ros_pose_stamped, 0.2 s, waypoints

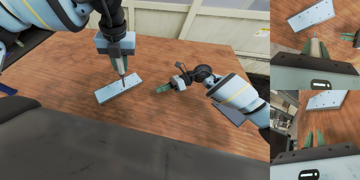R 478 -51 831, -33 83 -46, 81 0 -58, 15. L 439 128 994, 0 0 -100, 17 -99 0, 30. Base. Camera 197 15 1246, 51 12 -85, 22 -97 0
right_pose: {position: {x: 0.4776, y: -0.0509, z: 0.8310}, orientation: {x: -0.696, y: -0.493, z: -0.123, w: 0.507}}
right_gripper: {position: 0.0150}
left_pose: {position: {x: 0.4385, y: 0.1276, z: 0.9938}, orientation: {x: 0.997, y: 0.083, z: -0.001, w: 0.000}}
left_gripper: {position: 0.0296}
base: {forward: 0.0000, left: 0.0000, turn_left: 0.000}

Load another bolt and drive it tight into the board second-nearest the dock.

right_pose: {position: {x: 0.4824, y: -0.0851, z: 0.8329}, orientation: {x: -0.778, y: -0.401, z: -0.048, w: 0.481}}
left_pose: {position: {x: 0.4331, y: 0.1561, z: 0.9818}, orientation: {x: 0.997, y: 0.083, z: -0.002, w: 0.004}}
left_gripper: {position: 0.0145}
base: {forward: -0.0005, left: 0.0003, turn_left: 0.000}
